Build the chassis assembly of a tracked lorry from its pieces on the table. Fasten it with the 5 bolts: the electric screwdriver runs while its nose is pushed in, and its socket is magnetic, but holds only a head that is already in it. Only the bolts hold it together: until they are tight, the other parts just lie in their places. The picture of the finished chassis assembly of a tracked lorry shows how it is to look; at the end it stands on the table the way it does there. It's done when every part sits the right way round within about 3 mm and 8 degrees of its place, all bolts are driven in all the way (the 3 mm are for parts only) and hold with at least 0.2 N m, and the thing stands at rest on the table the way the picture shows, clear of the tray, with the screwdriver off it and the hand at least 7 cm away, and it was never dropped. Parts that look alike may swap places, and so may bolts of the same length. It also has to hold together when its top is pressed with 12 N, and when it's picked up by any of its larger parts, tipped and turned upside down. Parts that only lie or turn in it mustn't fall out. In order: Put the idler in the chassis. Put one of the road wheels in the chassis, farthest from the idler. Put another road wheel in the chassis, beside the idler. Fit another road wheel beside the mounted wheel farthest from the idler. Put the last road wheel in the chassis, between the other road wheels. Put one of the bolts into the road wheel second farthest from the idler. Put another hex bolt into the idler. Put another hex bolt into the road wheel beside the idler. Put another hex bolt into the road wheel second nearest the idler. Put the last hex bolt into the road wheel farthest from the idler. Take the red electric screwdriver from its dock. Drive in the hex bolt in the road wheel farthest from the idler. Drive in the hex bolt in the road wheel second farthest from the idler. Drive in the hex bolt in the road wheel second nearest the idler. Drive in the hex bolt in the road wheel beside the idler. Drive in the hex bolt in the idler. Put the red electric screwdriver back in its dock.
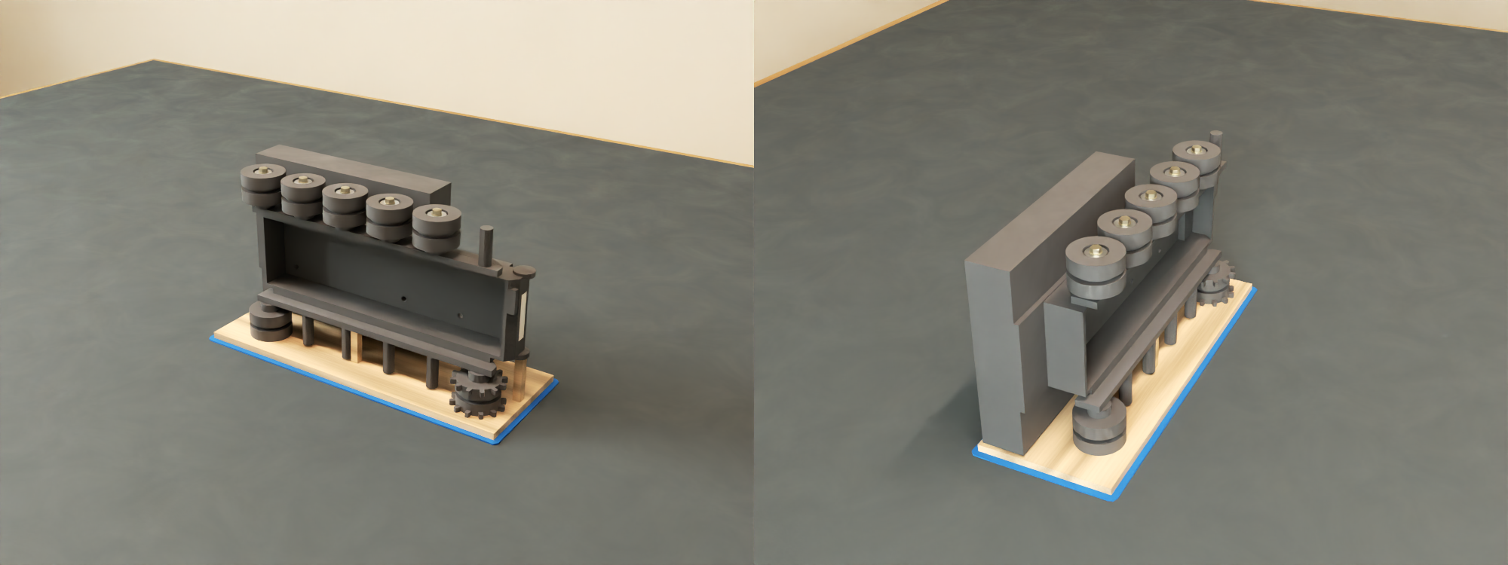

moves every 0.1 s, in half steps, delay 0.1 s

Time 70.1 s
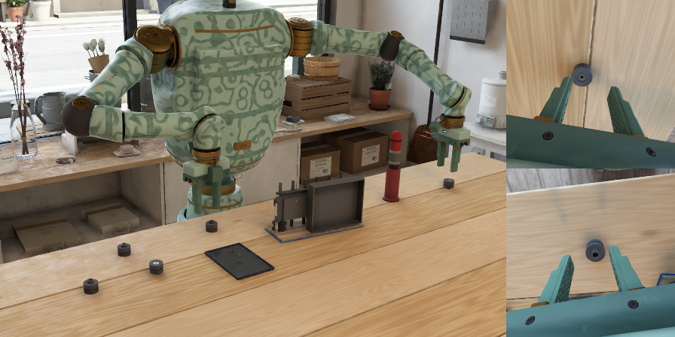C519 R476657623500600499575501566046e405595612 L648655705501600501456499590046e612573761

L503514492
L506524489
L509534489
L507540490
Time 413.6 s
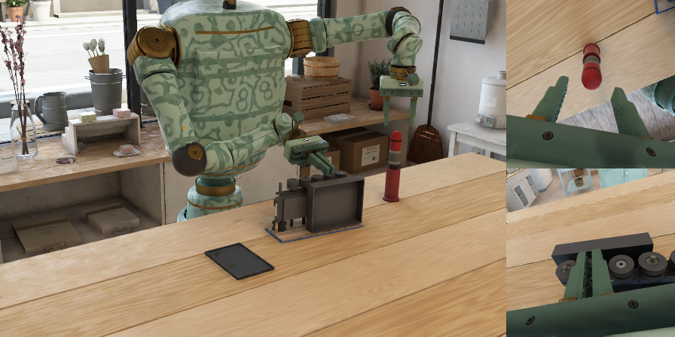C519 R554634635553527420417500445006e464628640 L603615678500600501401500511056e613554749

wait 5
Re468548568
hold
R497502500499500499500
hold
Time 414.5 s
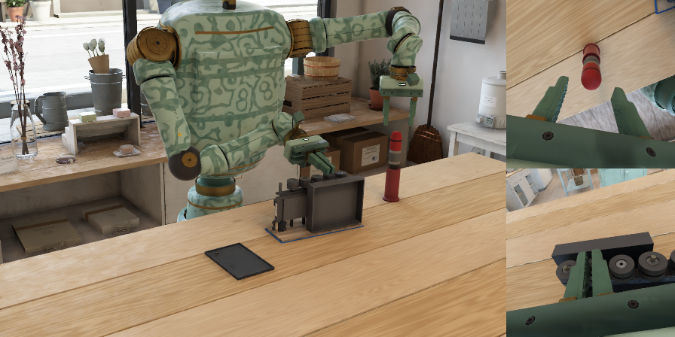C519 R554634635553527420417500444006e460634648 L603615678500600501401500511056e613554749

hold
hold
hold
hold
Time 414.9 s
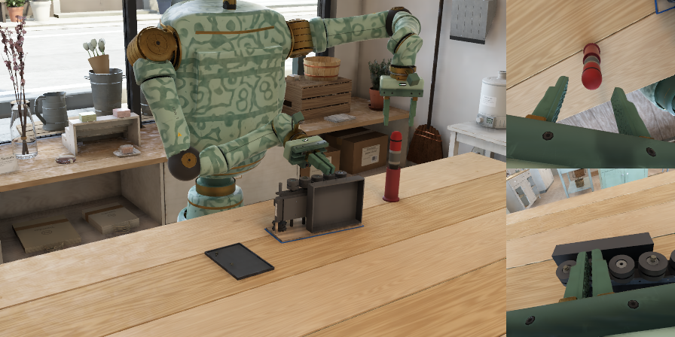C519 R554634635554526420417500444006e460634648 L603615678500600501401500511056e613554749

hold
hold
hold
hold
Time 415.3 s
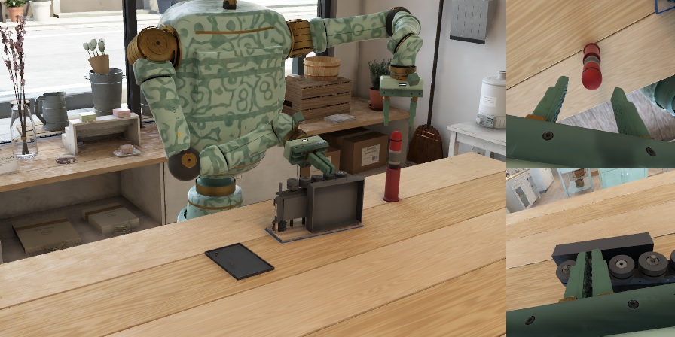C519 R554634635554526420417500444006e460634648 L603615678500600501401500511056e613554749

hold
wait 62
R499502501501500501508
hold
R499502501501500501514
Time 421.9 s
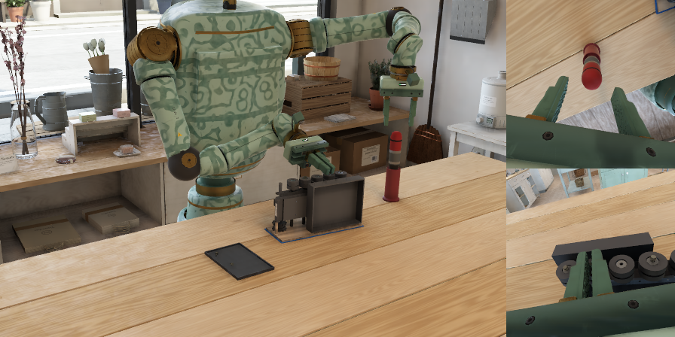C519 R554634635554526420417500444006e460634648 L603615678500600501401500511056e613554749

R499502501500500500503
hold
hold
R500500500501500501506
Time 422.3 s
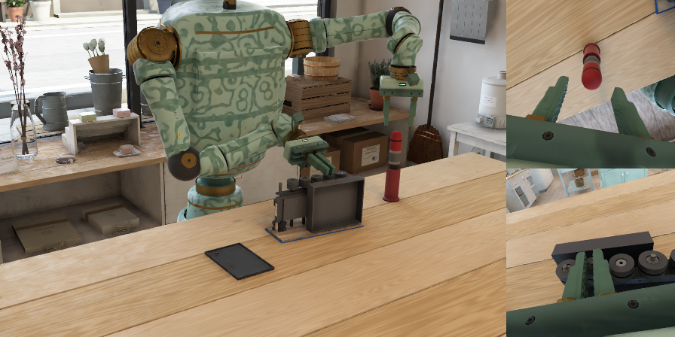C519 R553634636554526420417500444008e460634648 L603615678500600501401500511056e613554749

hold
R500500500500500500500
hold
hold
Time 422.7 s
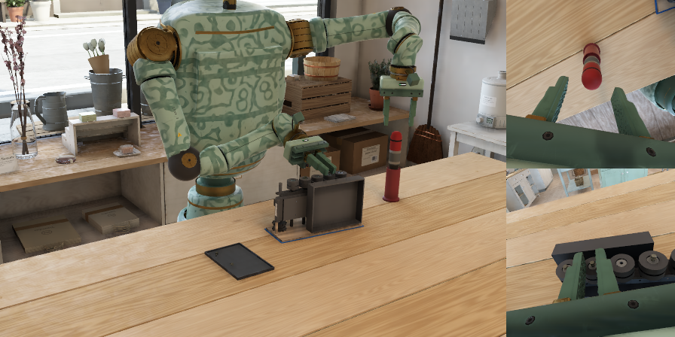C519 R554634635554527420417500444014e460634648 L603615678500600501401500511056e613554749

R499498501
R499496501
R497490503
R497484503
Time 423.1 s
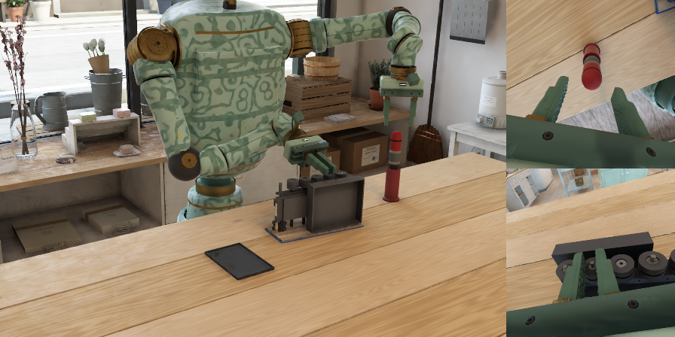C519 R553633636554527420417500444014e460634649 L603615678500600501401500511056e613554749

R492478500
R483472494
R468470478
R454472461501500501500
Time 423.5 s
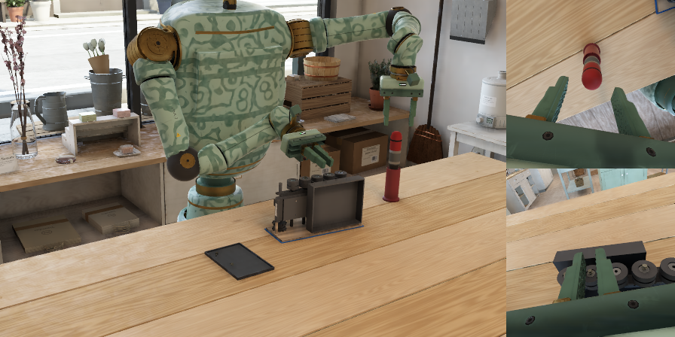C519 R551628635554527420417500444014e459634648 L603615678500600501401500511056e613554749

R440486444507502504500
R431502433515502510496e434494458
R427518429525502517500
R426530427535502522500
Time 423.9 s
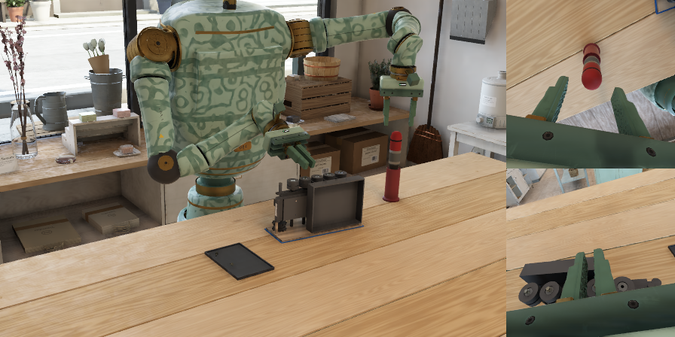C519 R537627622552536423417500445010e448634641 L603615678500600501401500511056e613554749

R427538429541502524500
R427542429544502527500
R427544429545502529500
R426544430546502530500
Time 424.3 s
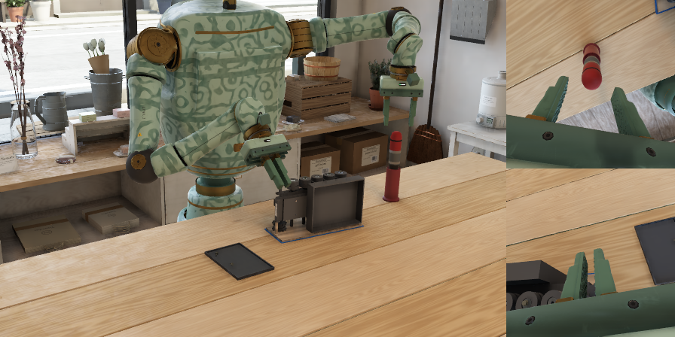C519 R519637604539571441416501446010e434631635 L603615678500600501401500511056e613554749

R427546431546502530500
R430548431546502530500
R433550431546502530500
R434554433545502529500
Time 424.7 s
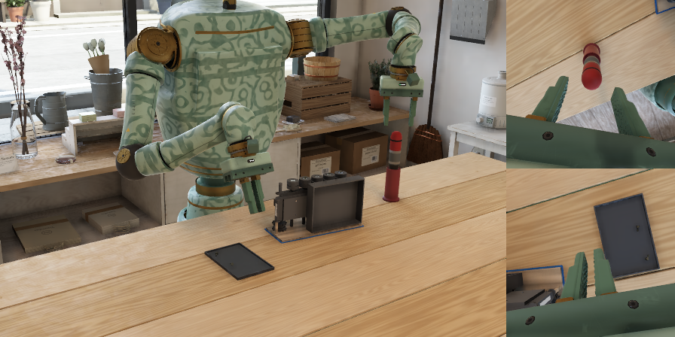C519 R506646590522591466415501447010e431627630 L603615678500600501401500511056e613554749

R441554437542502526500
R451554444537502523500
R465546456525502517500
R478538469514502511500
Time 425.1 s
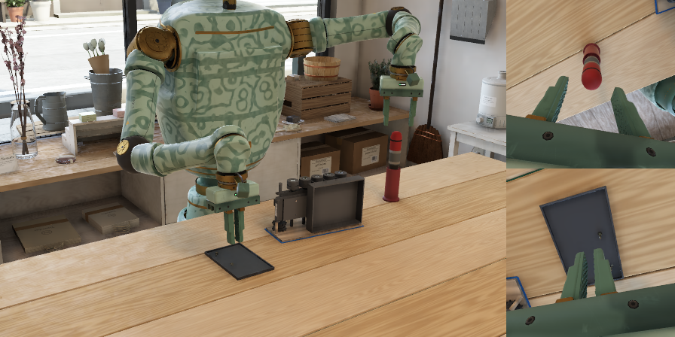C519 R493660576503600497414501449010e435619620 L603615678500600501401500511056e613554749

R490526482506500506500
R499516490501500501500
hold
hold
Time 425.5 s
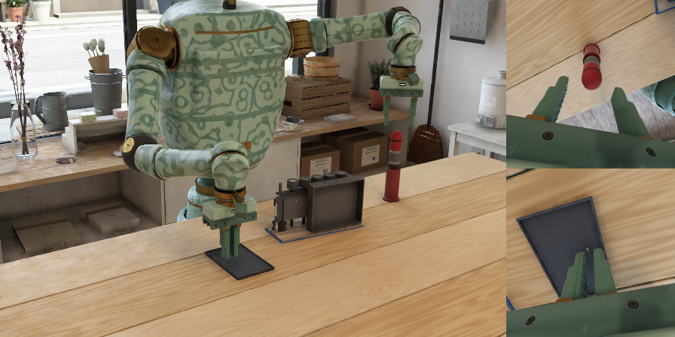C519 R492664573500600501414500449010e437618620 L603615678500600501401500511056e613553749

R500500500
hold
hold
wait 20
R500500500500500500503
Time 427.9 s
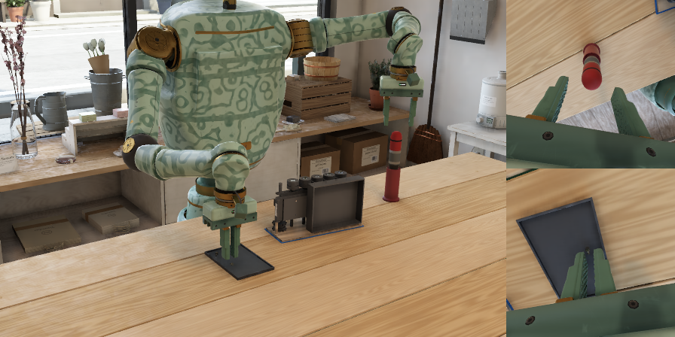C519 R492664573500600500414500449010e437618620 L603615678500600501401500511056e613554749

R503502497500502500500
R506502497500504500500
R507504496
R506506494
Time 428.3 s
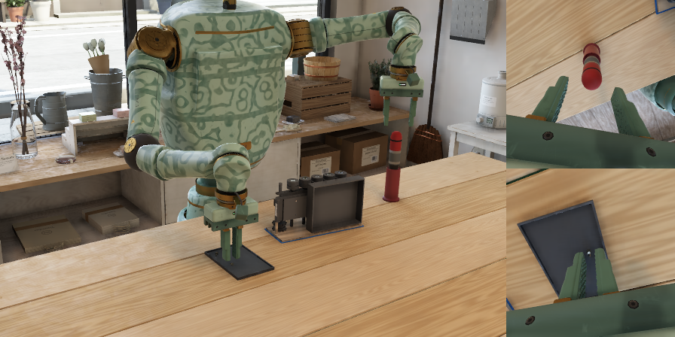C519 R493664573500600500413500450013e438618619 L603615678500600501401500511056e613553749

R504506496
R506506497
R506508497
R501508499
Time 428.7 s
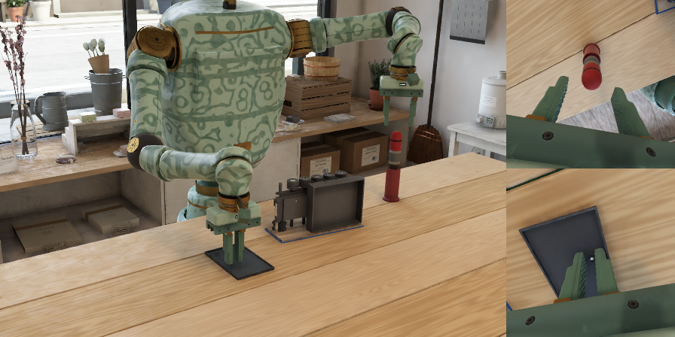C519 R494666571500600500413500450013e440618619 L603615678500600501401500511056e613553749

R499508499
R499508501
R499506501
R499506501
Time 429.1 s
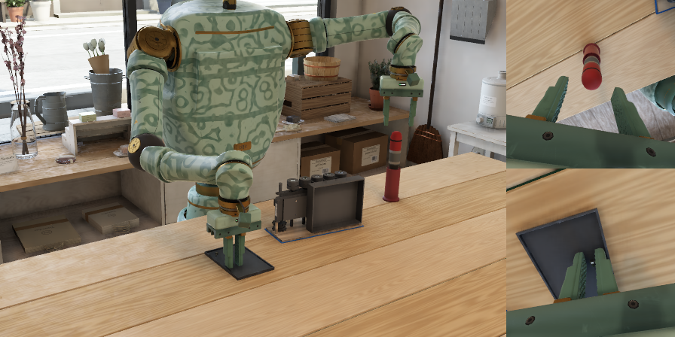C519 R494668571500600500413500450013e440618620 L603615678500600501401500511056e613553749

R500506500
R500504500
R500500500
hold
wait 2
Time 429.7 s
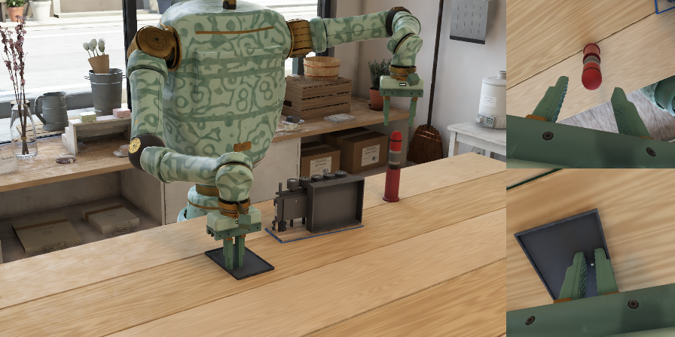C519 R494669571500600500413500450013e440618620 L603615678500600501401500511056e613554749

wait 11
R499498501500500500487
hold
R500500500
hold
hold
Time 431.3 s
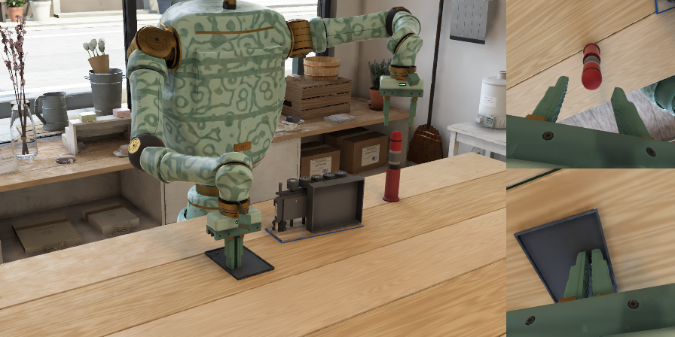C519 R494669571500600500413500450006e440618620 L603615678500600501401500511056e613554749

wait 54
R500496500
R500488500
R503476503494500497500
R508456509485500490500
R518440516475496483500
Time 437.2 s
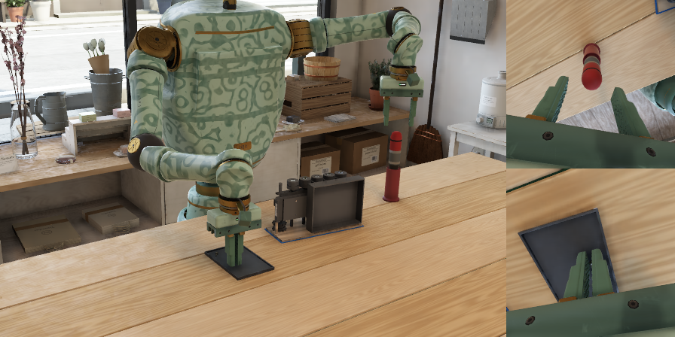C519 R495666571501600498413500450006e440618620 L603615678500600501401500511056e613554749

R532428530462494476500
R543426547451494470500
R552430561445494467500e460538545
R560438570444494465500
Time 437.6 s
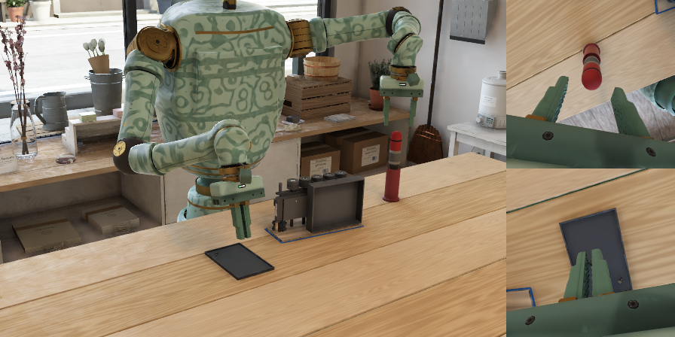C519 R501652578518594471415500447006e429623624 L603615678500600501401500511056e613554749

R564444574441494465500
R567448580438494465500
R567448583440494467500
R567450586444494468500
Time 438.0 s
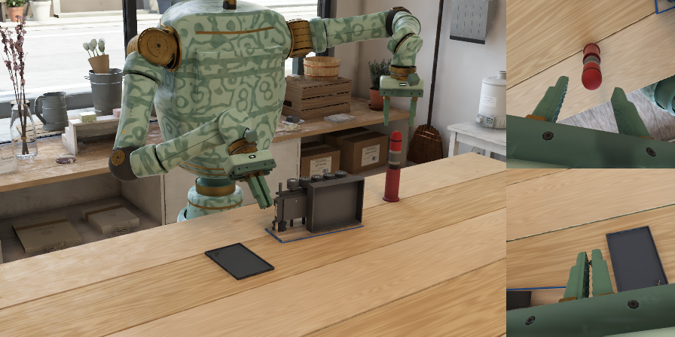C519 R515639593540566437417497444006e425631635 L603615678500600501401500511056e613554749

R566456590454494473500
R564464594463496480500
R564472591477498488500
R566482584489500494500
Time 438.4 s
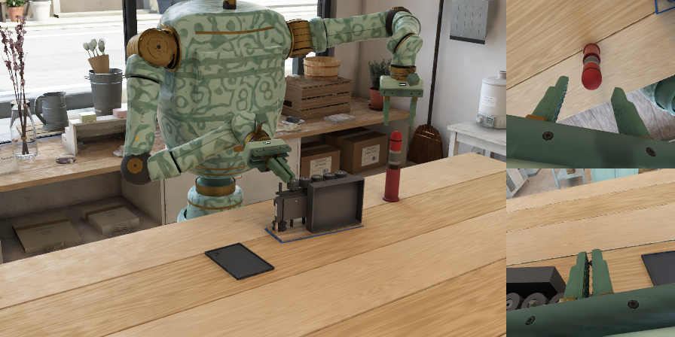C519 R528630612552532421418493443006e432637644 L603615678500600501401500511056e613554749

R561494574
R552506561
R538514541
R527518524
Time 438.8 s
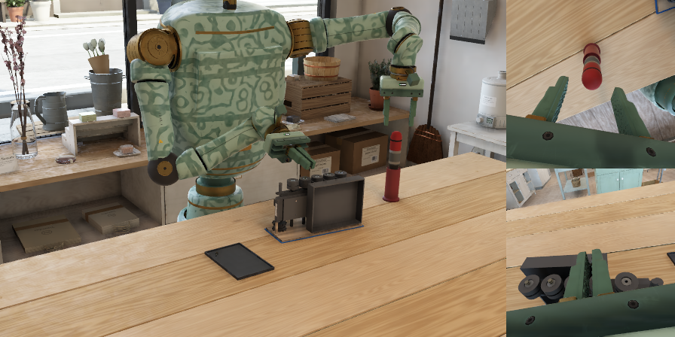C519 R541628628553526419417493444006e447640655 L603615678500600501401500511056e613554749

R517516511
R510510504
hold
hold
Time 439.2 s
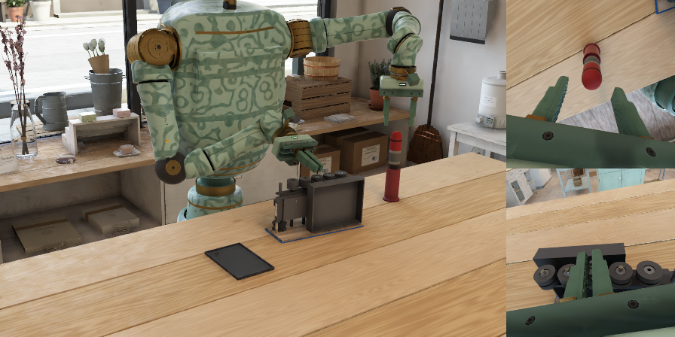C519 R546631632553526419418493444006e451640657 L603615678500600501401500511056e613554749

hold
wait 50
R499502501
R499508501
R499510501
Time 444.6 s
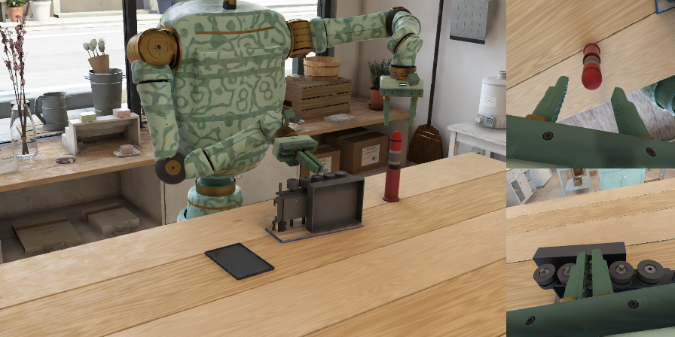C519 R546632632553527419418493444006e450640657 L603615678500600501401500511056e613554749

R499508501
R499506501
R500504500
R500502500
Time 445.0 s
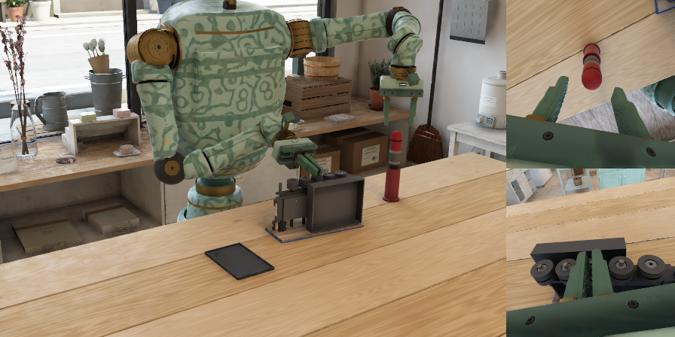C519 R546634632553527419418493444006e450640657 L603615678500600501401500511056e613554749

R500502500
R499504501
hold
hold
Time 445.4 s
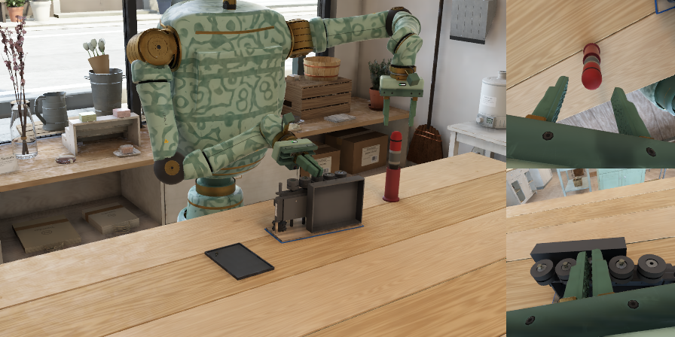C519 R546634632553526419418493444006e450640657 L603615678500600501401500511056e613554749

hold
hold
R497504500
hold
hold
hold
R499502501
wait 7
Re490514555
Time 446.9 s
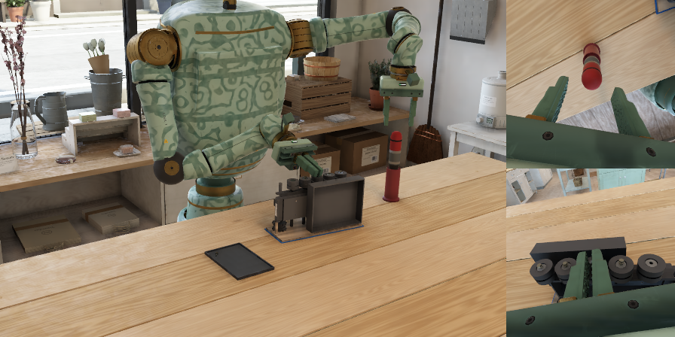C519 R546634632553526419418493444006e449640657 L603615678500600501401500511056e613554749

hold
hold
hold
hold
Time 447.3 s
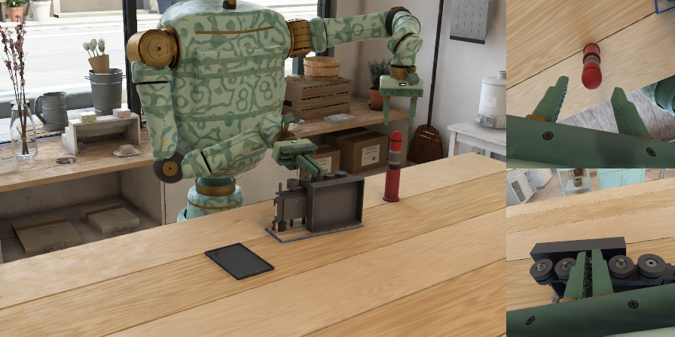C519 R546634632553526419418493444006e448642663 L603615678500600501401500511056e613553749

hold
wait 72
R500502500501500501508
hold
hold
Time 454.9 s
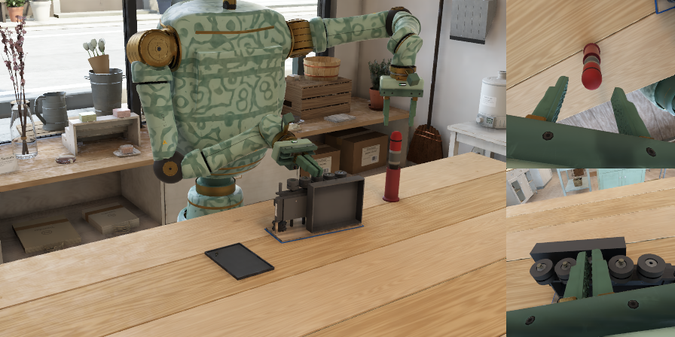C519 R546634632553526419418493444006e448642664 L603615678500600501401500511056e613553749

hold
R499502501500500500515
R499502501500500500503
hold
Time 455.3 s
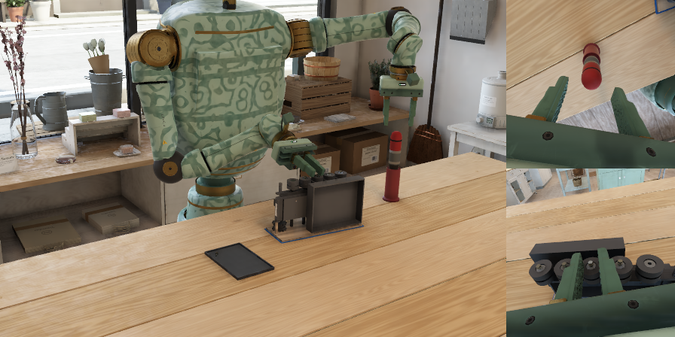C519 R545634632553526419418493444021e448642664 L603615678500600501401500511056e613553749

hold
R500502500501498501505
hold
hold
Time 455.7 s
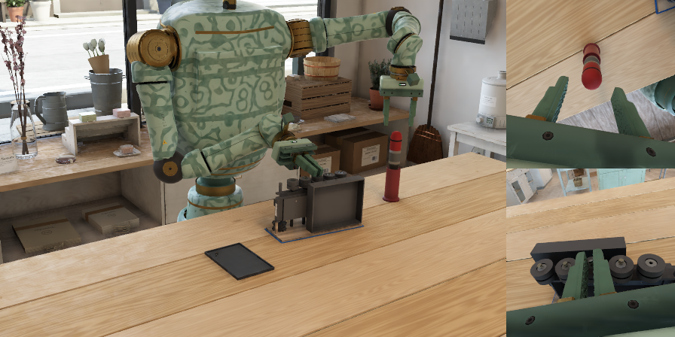C519 R546634632554526420418493443013e448642663 L603615678500600501401500511056e613553749

hold
R499498501
R497494503
R496486504
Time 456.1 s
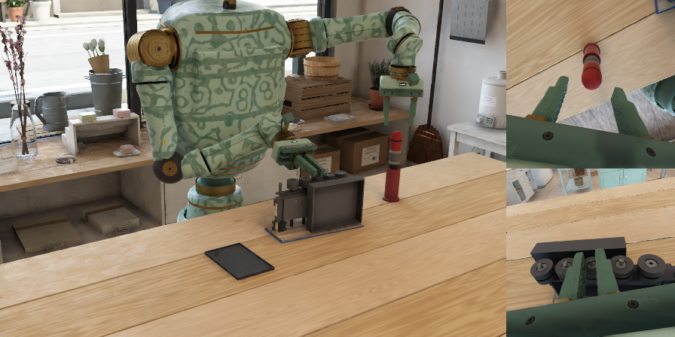C519 R546634632554527420418493443013e448642663 L603615678500600501401500511056e613553749

R493478501
R484470496
R472470483501502499500
R459474470504504496500
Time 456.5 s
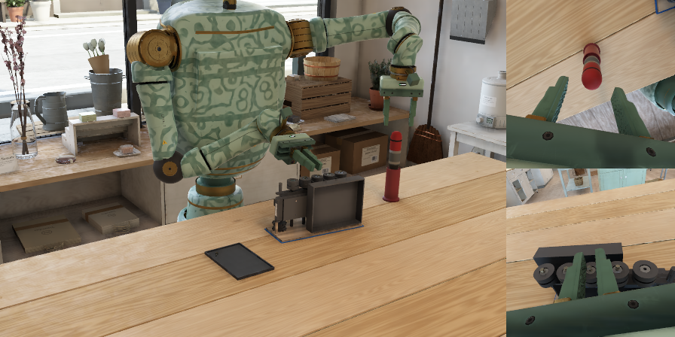C519 R544630632554527420418493443013e448642664 L603615678500600501401500511056e613553749

R448482458514506489500
R443494450524510479496
R447504451537518469500
R458508460547524462500
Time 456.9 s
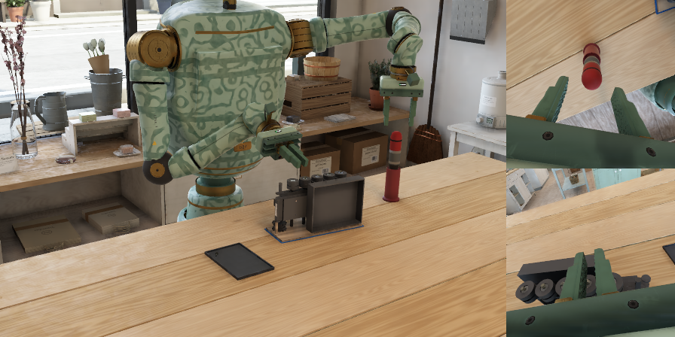C519 R533626623553531421416506446009e440642662 L603615678500600501401500511056e613553749

R465512467550526459500
R469512471551530458500
R471512476551534458500
R472514477551536461500
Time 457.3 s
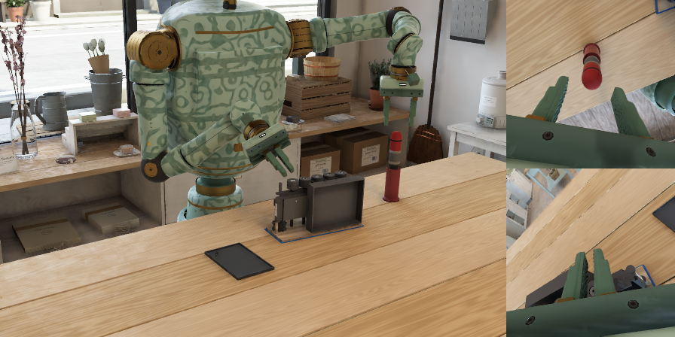C519 R525628615549544425416548473009e439644672 L603615678500600501401500511056e613553749

R472516477550536462500e535498533
R471516476548540464500e521498499
R471514476547542465500e514498480
R472514477548544467500e514496478
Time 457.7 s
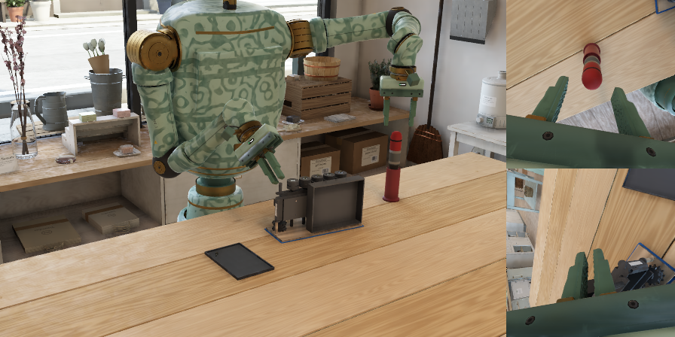C519 R519632610544558432434572519009e446644679 L603615678500600501401500511056e613554749

R471516478547546468500e517496478
R471518478546548469500e523496486
R471518476544552471500e524496485
R472516477543554472500e520494478
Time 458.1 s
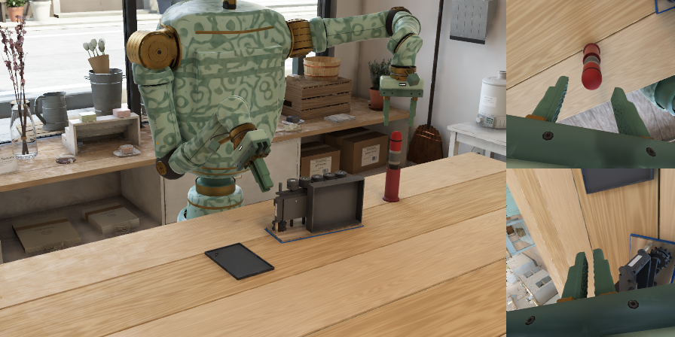C519 R512636605539571441467571562009e449643674 L603615678500600501401500511056e613554749

R471516478543554475500e519494473
R471518478541556476500e526494480
R472518480540558478500e527492482
R472518480538560479500e521492476
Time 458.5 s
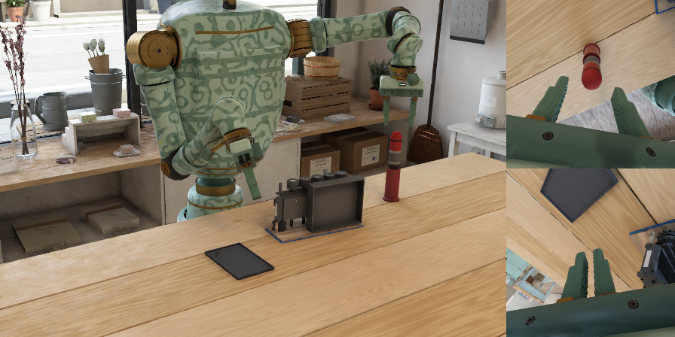C519 R505641599530582452517545588009e455641669 L603615678500600501401500511056e613554749

R471518478537562481500e524490479
R471518478536562485500e526488478
R472516480534564486500e529486478
R472518480533566488500e531486481
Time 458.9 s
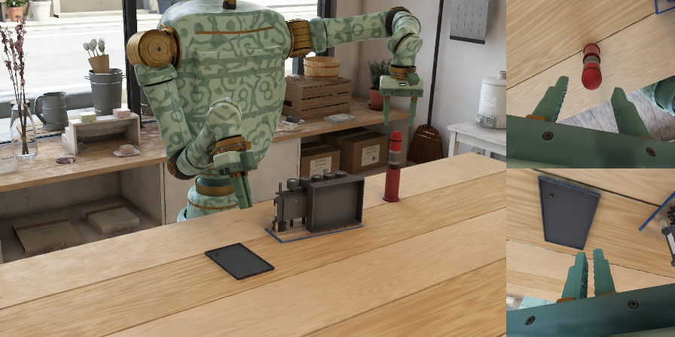C519 R500644595524590463556519581009e459640665 L603615678500600501401500511056e613553749

R473520479531566492500e531484481
R473522479530566493500e527484476
R472522480528568495500e531482481
R469524480525570497500e527482479
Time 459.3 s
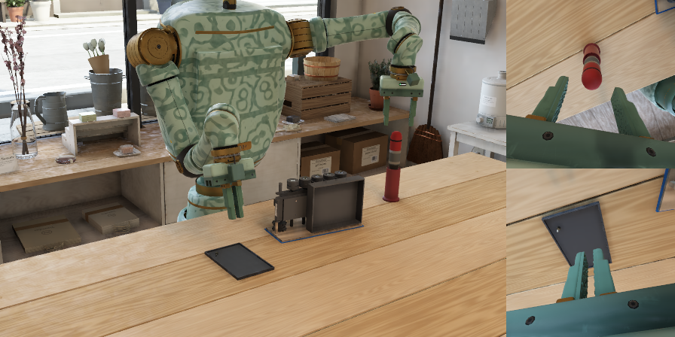C519 R494649591515596476589497546009e465636660 L603615678500600501401500511056e613553749

R472522483524570502500
R473522484523570503500e531478481
R475526486520566503500
R475530486517562506500
